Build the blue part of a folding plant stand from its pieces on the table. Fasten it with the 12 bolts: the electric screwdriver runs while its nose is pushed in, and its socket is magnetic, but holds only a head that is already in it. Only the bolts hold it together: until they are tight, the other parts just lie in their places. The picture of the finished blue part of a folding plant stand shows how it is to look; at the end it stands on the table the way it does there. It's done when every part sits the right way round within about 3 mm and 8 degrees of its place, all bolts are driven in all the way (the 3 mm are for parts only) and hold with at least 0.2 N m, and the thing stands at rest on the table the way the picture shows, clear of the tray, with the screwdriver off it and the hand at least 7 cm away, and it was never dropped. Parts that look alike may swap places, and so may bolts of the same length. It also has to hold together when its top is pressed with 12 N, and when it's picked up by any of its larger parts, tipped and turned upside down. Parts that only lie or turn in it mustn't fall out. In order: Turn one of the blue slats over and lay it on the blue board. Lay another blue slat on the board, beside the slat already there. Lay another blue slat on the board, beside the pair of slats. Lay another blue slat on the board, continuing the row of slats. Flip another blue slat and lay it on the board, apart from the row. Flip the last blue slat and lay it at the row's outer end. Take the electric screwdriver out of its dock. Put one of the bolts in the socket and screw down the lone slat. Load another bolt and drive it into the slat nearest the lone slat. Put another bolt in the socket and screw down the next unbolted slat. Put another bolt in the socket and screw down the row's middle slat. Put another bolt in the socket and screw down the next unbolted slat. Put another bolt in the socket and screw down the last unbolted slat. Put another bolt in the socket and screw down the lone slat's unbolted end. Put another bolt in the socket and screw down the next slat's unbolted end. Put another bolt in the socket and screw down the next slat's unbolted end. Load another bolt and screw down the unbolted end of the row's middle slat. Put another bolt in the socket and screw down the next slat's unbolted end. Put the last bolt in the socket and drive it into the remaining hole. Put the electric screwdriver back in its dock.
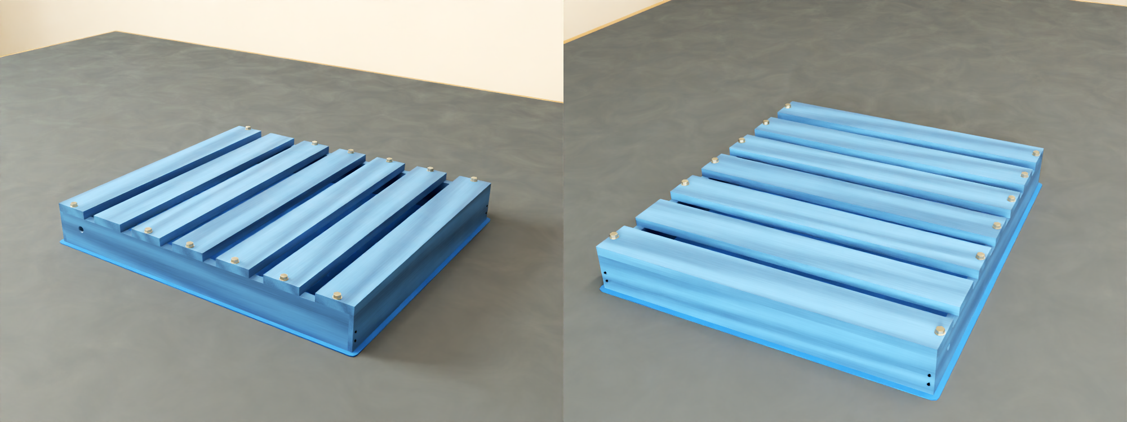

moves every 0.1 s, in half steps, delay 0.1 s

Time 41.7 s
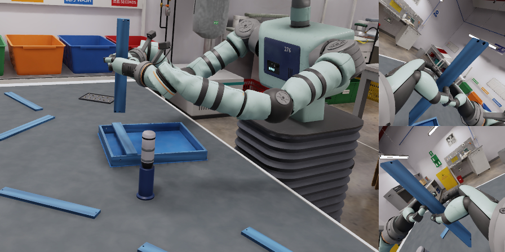C520 R461564536521512403402500479018t513518605i513560606m505536562e507594640 L460557536478500598598500522017t514481591i514442591m505462553e565573509

Rt501509498i501490497
R504496502t501510498i501490498m500500497
Rm500500497
hold
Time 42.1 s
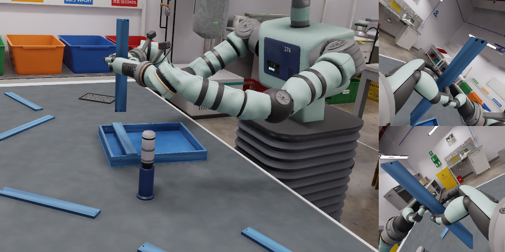C520 R461564536521512403402500479016t513518604i513559605m505536559e507594640 L460557536478500598598500522017t514481591i514442591m505462553e565573509

Rm500500497
hold
Rm500500497 Lt500496498i501506498
Lt500499500i500502500
Rm500501498 Lt500501500i500499500
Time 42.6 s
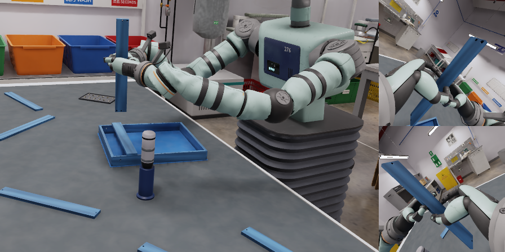C520 R461564536521512403402500479016t513519604i513559606m505536554e507594640 L460557536478500598598500522017t514482591i514441592m505462553e565573509

Lt500502500i500499500
Rm500501499 Lt500502500i500498500
Lt500503500i500498500
Rt500510498 Lt499505500i499494500m500500501
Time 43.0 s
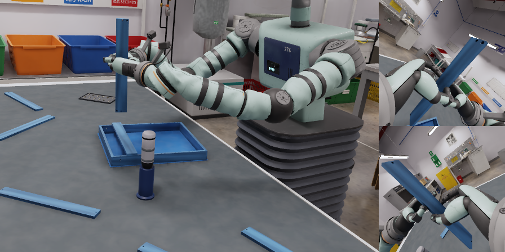C520 R461564536521512403402500479017t513518604i513559606m505538553e507594640 L460557536478500598598500522021t514484591i514439592m505462553e565573509

Lt498506499i499493499m500501505
Lt498503499
Lt500501500m500500505
Lm500500505
